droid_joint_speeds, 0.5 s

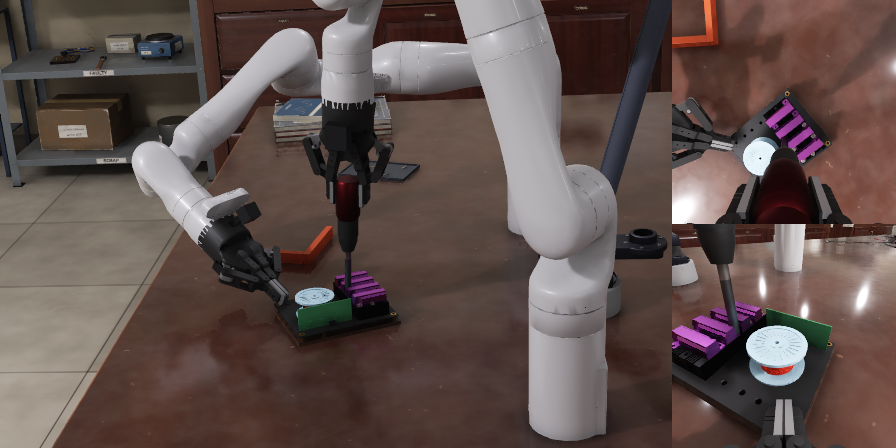R joints -3 87 -54 51 4 87 119, 479 -2 796, -70 53 -48, 60 80 2, 0. L joints 33 20 -18 104 8 52 -130, 352 20 968, 6 -7 -100, -97 24 -8, 37. Camera 175 1571 1524, 12 -92 -36, -99 -10 -7

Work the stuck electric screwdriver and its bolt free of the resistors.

[0.00, 0.00, 0.00, 0.00, 0.00, 0.00, 0.00, 1.00, 0.00, 0.00, 0.00, 0.00, 0.00, 0.00, 0.00, 0.68]
